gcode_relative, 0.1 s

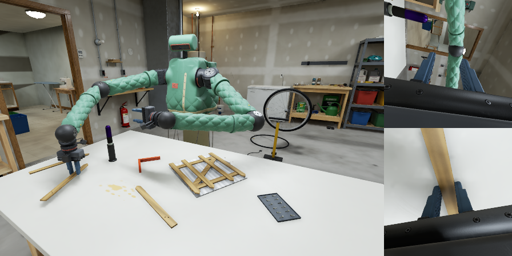R 1006 -95 35, 0 1 -100, -45 89 1, 26. L 748 102 300, -1 -100 0, 0 0 100, 46. Base. Camera 1441 839 539, -83 -47 -31, -49 87 0

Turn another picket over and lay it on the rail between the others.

T1 G91 G1 X0.2 Y0.5 Z19.6 A1.6 B0.2 C-0.4 S0.0
T2 G91 G1 X-0.4 Y-4.5 Z-0.7
